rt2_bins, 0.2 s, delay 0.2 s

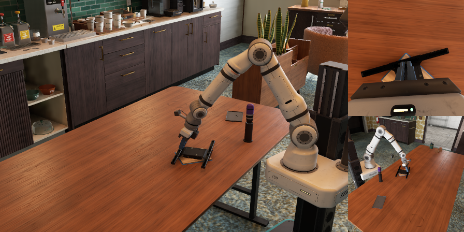R 372 -444 50, 11 -37 -92, -91 -41 5, 6. Base. Camera 1498 866 930, -59 -71 -39, -77 64 0

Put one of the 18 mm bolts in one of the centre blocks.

0 129 129 128 128 128 128 255 128 128 128
